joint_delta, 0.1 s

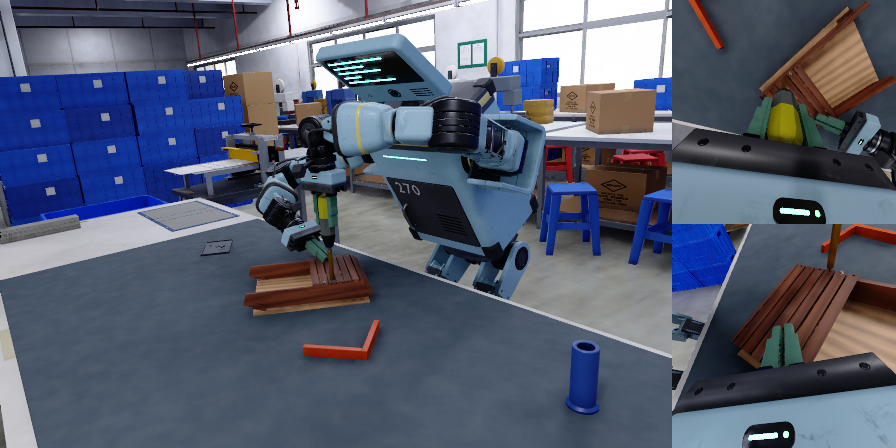R joints 96 51 -85 112 -57 42 -67, 423 -64 72, -15 86 -49, 99 17 0, 4. L joints 140 23 -98 96 108 -88 77, 498 71 214, 0 0 -100, 10 -100 0, 33. Torso joints 350. Base. Camera 1129 1002 513, -56 -79 -27, -80 59 -8

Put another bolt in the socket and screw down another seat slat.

R500498498498497501501503 L495499497501494505502467
